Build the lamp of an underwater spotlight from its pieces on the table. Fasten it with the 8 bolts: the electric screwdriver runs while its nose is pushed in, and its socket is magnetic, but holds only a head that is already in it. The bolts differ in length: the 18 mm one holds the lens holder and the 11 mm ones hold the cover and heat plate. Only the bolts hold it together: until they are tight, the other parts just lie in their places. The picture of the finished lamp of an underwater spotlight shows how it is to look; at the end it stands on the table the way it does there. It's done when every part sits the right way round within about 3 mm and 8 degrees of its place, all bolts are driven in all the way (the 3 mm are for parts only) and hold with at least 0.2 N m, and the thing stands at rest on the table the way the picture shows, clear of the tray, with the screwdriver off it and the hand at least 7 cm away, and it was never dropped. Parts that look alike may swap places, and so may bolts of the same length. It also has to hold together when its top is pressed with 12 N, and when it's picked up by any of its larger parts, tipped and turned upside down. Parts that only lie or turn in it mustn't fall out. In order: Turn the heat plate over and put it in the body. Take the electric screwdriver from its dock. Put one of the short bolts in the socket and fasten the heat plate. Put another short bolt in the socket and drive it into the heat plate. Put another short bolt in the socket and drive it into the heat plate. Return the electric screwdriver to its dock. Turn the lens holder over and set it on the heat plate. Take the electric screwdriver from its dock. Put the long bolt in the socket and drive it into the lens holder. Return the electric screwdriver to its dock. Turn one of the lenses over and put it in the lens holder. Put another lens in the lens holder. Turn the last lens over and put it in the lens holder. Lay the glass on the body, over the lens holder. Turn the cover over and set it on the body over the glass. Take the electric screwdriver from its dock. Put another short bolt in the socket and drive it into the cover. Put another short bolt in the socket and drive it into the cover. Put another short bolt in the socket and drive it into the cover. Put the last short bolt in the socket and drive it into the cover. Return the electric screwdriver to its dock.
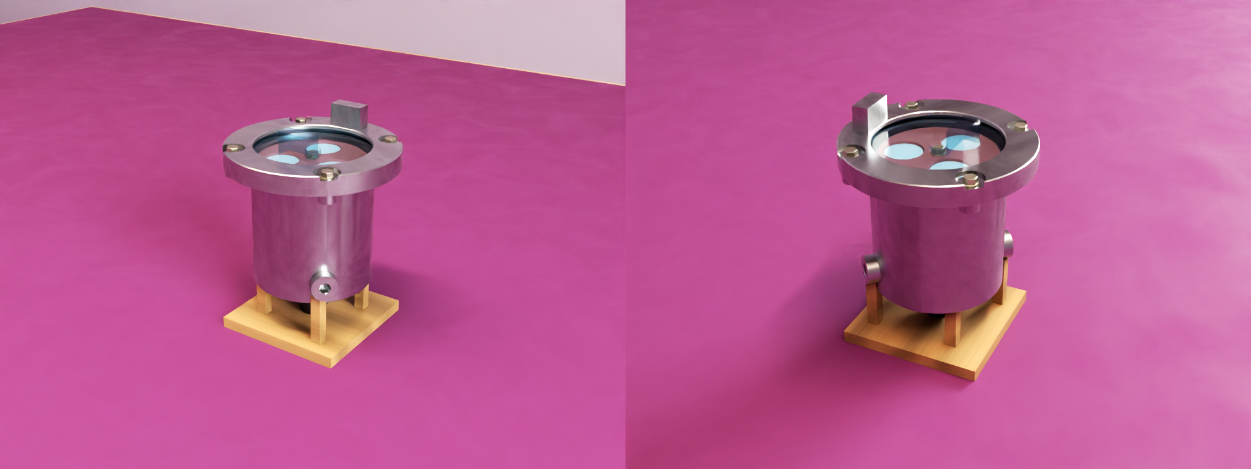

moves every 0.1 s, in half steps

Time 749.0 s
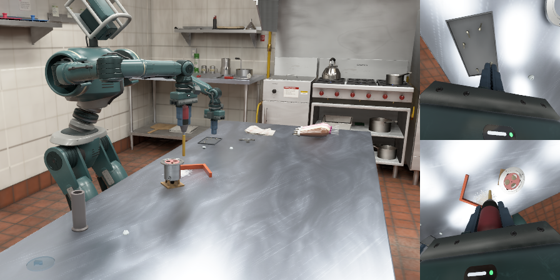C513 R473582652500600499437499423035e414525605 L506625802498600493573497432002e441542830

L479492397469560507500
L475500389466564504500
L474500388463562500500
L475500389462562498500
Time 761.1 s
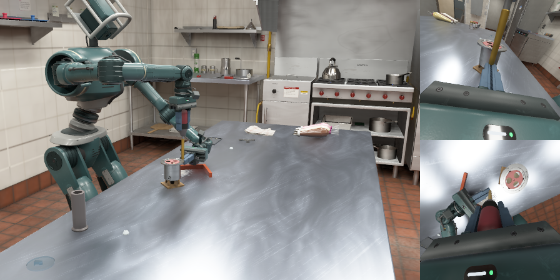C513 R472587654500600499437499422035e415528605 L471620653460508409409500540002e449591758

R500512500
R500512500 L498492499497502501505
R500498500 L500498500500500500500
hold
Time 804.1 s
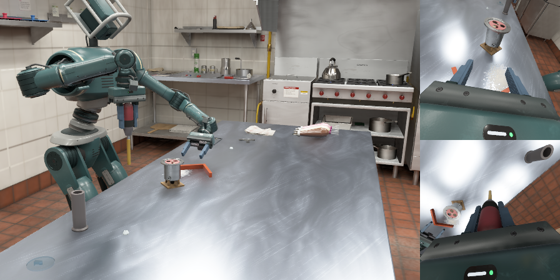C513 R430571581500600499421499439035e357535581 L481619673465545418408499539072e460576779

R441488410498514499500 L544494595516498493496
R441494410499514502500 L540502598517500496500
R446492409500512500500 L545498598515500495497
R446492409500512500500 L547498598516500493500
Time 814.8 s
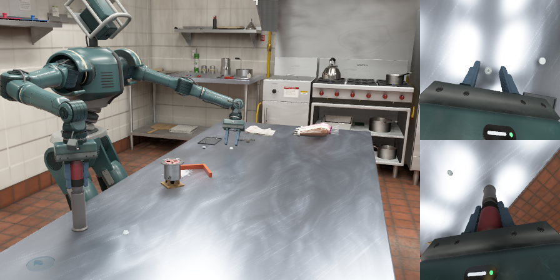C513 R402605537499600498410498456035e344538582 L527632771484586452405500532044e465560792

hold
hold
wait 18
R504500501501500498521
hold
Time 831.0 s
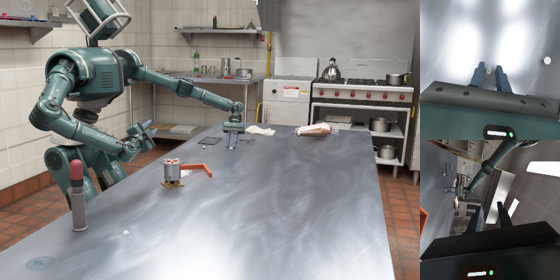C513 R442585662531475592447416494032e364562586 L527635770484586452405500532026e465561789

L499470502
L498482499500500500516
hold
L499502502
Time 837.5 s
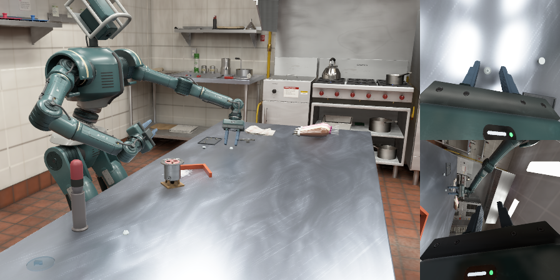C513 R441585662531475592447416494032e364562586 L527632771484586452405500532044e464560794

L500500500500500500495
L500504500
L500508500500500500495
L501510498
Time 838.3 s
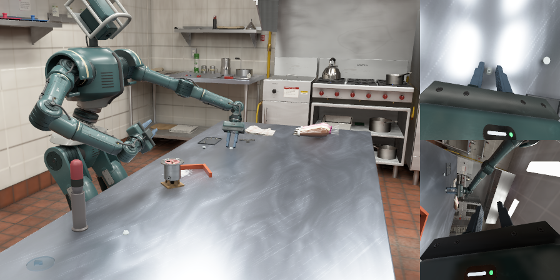C513 R441585662531475592447416494032e364562586 L527635771484586452405500532026e466562788

L500506500
L499506502
hold
L501504498e507502473
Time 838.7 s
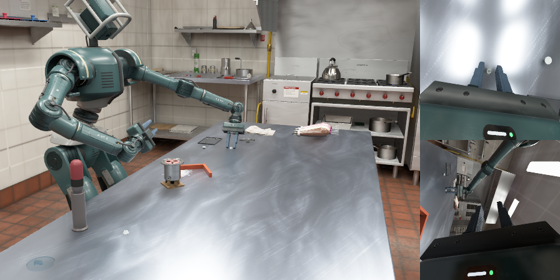C513 R442585662531475592447416494032e364562586 L527636771484586452405500532026e466562785

L500504500e509502462
L500500500e499500502
hold
hold
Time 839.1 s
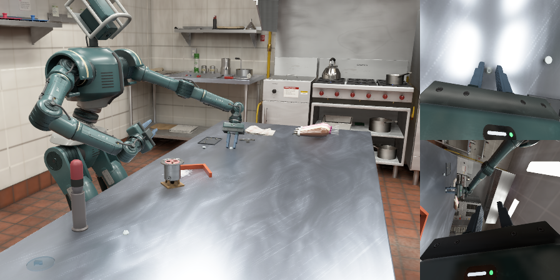C513 R441585662531475592447416494032e364562586 L527636771484586452405500532026e467562784

hold
hold
hold
L501500498500500500495e502500490
hold
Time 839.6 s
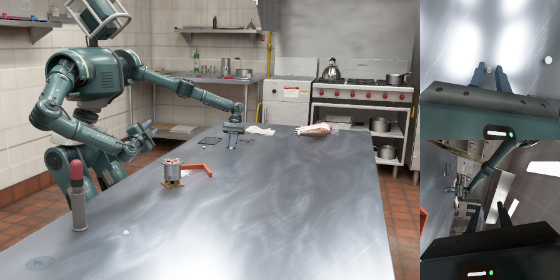C513 R441585662531475592447416494032e364562586 L527636771484586452405500532021e467562783

L501500498500500500495
hold
L499500502500500500495
hold
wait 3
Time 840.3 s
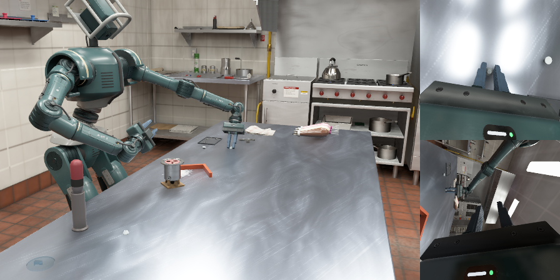C513 R441585662531475592447416494032e364562586 L527636771484586452405500532017e467562783

hold
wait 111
R502498505 L502494501e498496516
R508496518 L502480501
R512492530 L498466499
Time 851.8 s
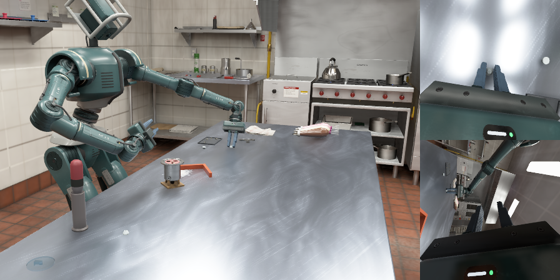C513 R442585664531475592447416494032e365562586 L527635771484586452405500532017e466561787

R517486550 L491446490496502500500e477480579
R523480567 L481430477491504501500
R525478572 L461428458483510504500
R523478567 L437438436473516509500
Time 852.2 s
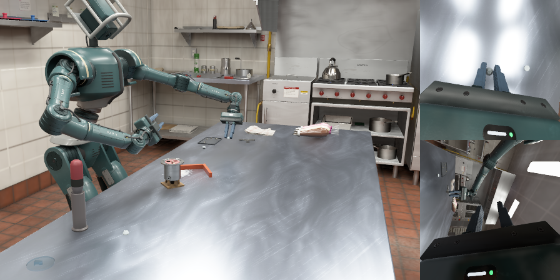C513 R447581678530474592447416494032e371566588 L521620765480582446407501537017e461557804

R518484552 L425448423466520510500
R513490538 L424452420464520509500
R507496520 L426454421463518507500
L425454423463518507500
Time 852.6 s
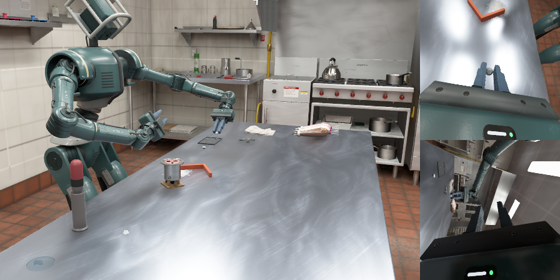C513 R449579685530474592447416494032e376569591 L508611750469568433412506547017e455557812

L425454425463518507500
L426454425463516507500
L425454423461514506500
L425452423461514506500
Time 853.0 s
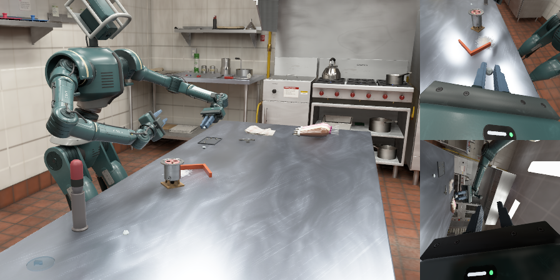C513 R449579685531475592447416494032e376569591 L490600733457544421418518554017e451560815

L427452423461512506500e490516503
L429450424462512504500
L428452426460510503500
L428452426460510503500
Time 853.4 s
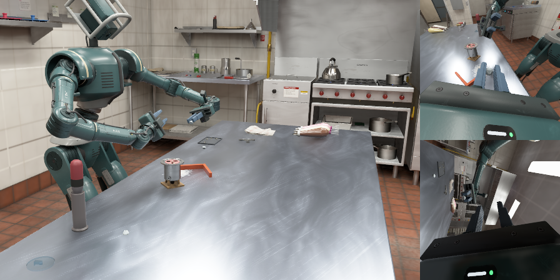C513 R449579685531475592447416494032e376569591 L475589717450519416422531554017e449565815

L428454428460508503500
L429454429462506504500
L428454428462504504500
L429452431462504504500e493542469
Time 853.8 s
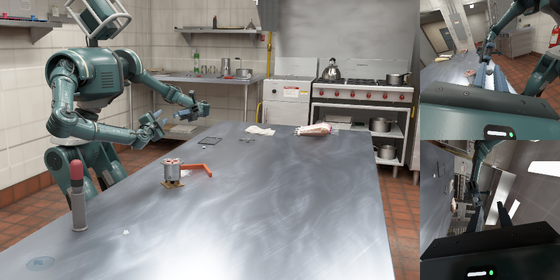C513 R449579685531475592447416494032e376569591 L460580702446495416423543547017e447573811

L436458434466502504500
L449470439473502502500
L465488452485502500500
L482500465494500500500
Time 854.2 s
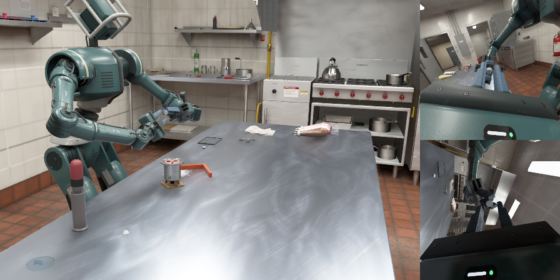C513 R449579685531475592447416494032e376569591 L450574691445480419423550540017e447581803

L492504482
hold
L500502500
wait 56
R499500502500500500495
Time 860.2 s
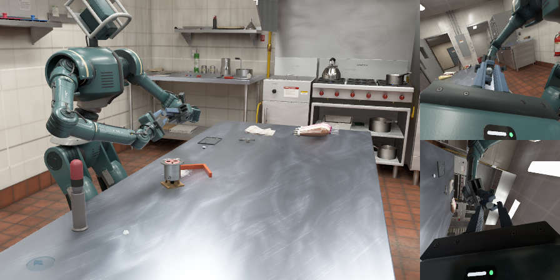C513 R449579685531475592447416494032e376569591 L450575689445480419423550540017e447583801

R503498508
R509496514
R512494518
R509494516
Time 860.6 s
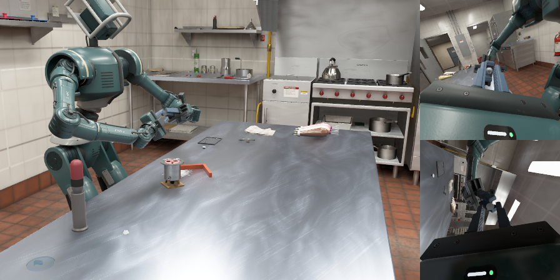C513 R451578687531474592447416494027e378570592 L450575689445480419423550540017e447583801

R504496512
hold
R500500500500500500503
R501500498500500500495
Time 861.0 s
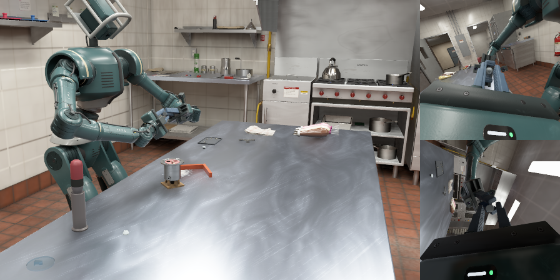C513 R451578689530474592447416494027e379570592 L450575689445480419423550540017e447583801

hold
R500500500500500500495
R500500500500500500495
R500500500500500500495
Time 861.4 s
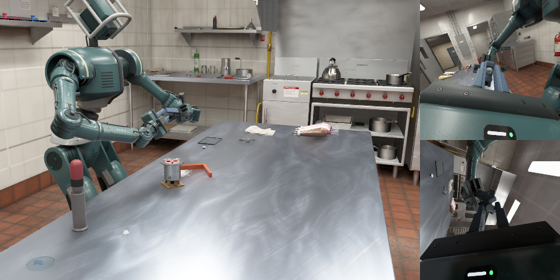C513 R451578689530475592447416494019e379570592 L450575689445480419423550540017e447583801

R500500500500500500495
hold
R500500500500500500495
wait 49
L500500500500500500514
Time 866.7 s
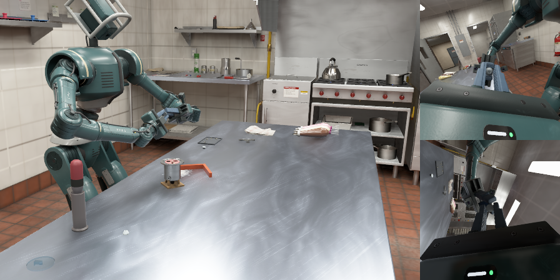C513 R451578689530475592447416494017e379570592 L450575689445480419423549540017e447583801

L500500500500500500512
hold
hold
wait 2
L502498505
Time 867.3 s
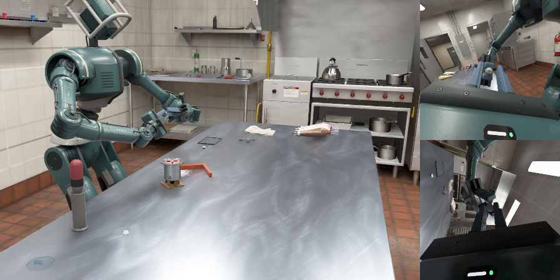C513 R451578689531475592447416494017e379570592 L450575689445480419423550540029e447583801

L508494523
R498502495 L515492543503500499500
R491506479e489488489 L525496562509500495500
R490514461491500505500 L530510575520500487503
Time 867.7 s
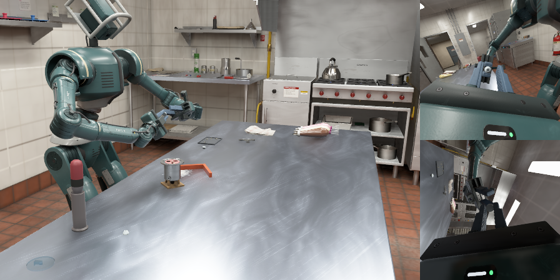C513 R451578687531475592447416494017e378569591 L453574697445483418423549541029e446579807

R499524450474498517500 L536532581536500475500e503428562
R506532447454498529500 L540550583547500469500
R513536445445498536500 L546558583550500466500
R514536443441500539500 L547560581550502466504
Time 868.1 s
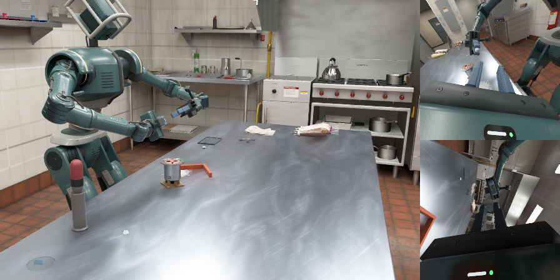C513 R451583677532500595459410514017e375554585 L460581712445514418432550554032e446564819

R514534439438504542500e514396486 L548560586553502465500
R514534439436508541500e519404497 L546560590553500465500
R515534435435510539500 L546560594553500463500
R516534433435510539500 L548558595553500463504
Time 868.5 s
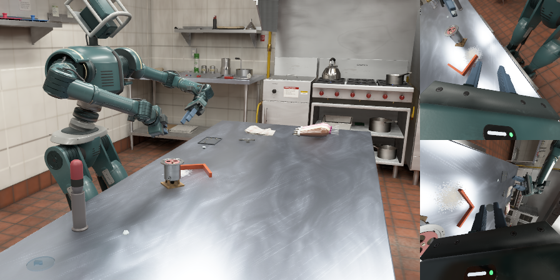C513 R454591663527555579489420559017e380533584 L471596733456561434445540574036e444553824

R515534431435512539500e555400530 L551560594553500465500
R514528432434516536500e556420538 L551556594553500465500
R510526431432516535500e558444538 L551552594553500463500
R510524431431518533500e562462540 L553548594553500463503
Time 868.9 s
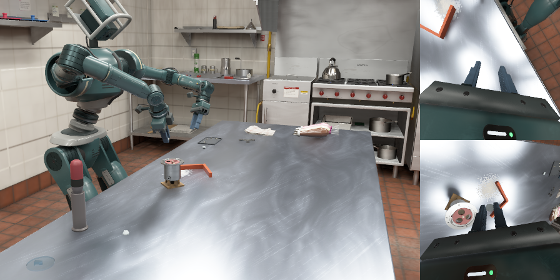C513 R457598648514590542514456589017e391516590 L481608753476590464453522586040e443550827

R509524435433518527500e562484538 L552550590551500464500
R508526443441516524500e558506534 L549554582548500467500
R504538463462510515500e542526519 L534550561536500475500
R499550482482504508500 L520554536520500487500
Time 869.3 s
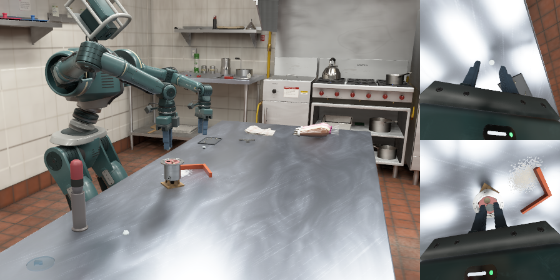C513 R459603636501600502528497596017e402516597 L491619769497600495456503590043e443550827

R498544495e514530501 L509558516509500493500
R500530500 L503560503503502497504
R499516502 L500548500
L498530499
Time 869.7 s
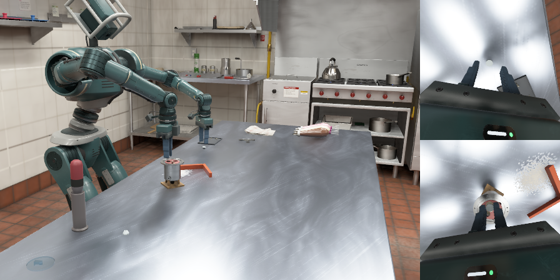C513 R459610635500600500529500596017e404521597 L492629771500600499456500590047e444553825

L499514502500500500497
hold
hold
hold
hold
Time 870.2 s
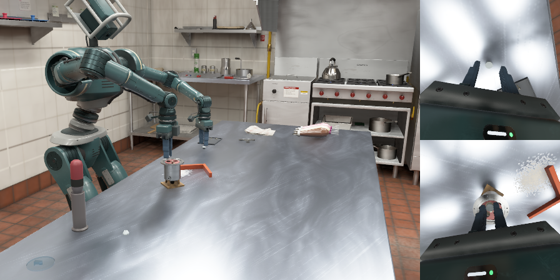C513 R459610635500600500529500596017e404521597 L492632771500600499456501590044e444554825

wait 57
R501502498
R501506498
R503510497
R503512497
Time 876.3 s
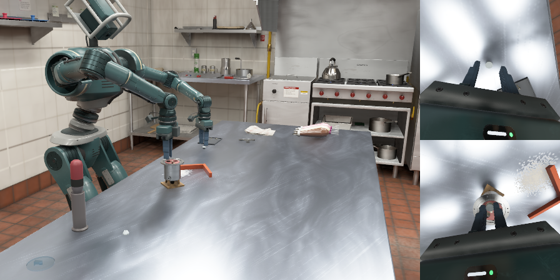C513 R459611635500600500529500596017e404522597 L492632771500600499456501590044e444554825

R503512497
R501510498
R500508500
R500508500
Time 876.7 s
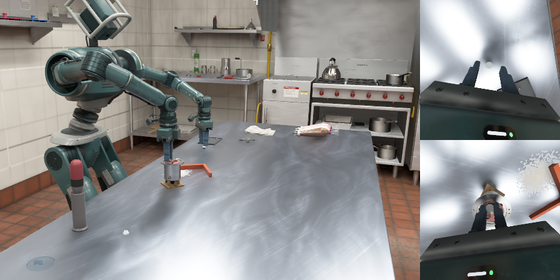C513 R459614634500600500528500596017e405523597 L492632771500600499456501590044e444554825

R500506500
R500506500
hold
R500500500
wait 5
